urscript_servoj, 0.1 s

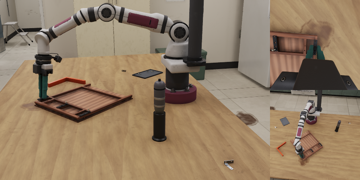R joints 7 68 48 -11 69 -71, 578 -41 797, 11 10 -99, 67 -75 0, 11. Camera 360 1285 1254, -13 -94 -33, -99 14 -2
servoj([0.1189, 1.1907, 0.8344, -0.1935, 1.2009, -1.2394])
rq_move(220)

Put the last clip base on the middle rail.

servoj([0.1188, 1.1933, 0.8364, -0.1904, 1.1939, -1.2379])
rq_move(227)
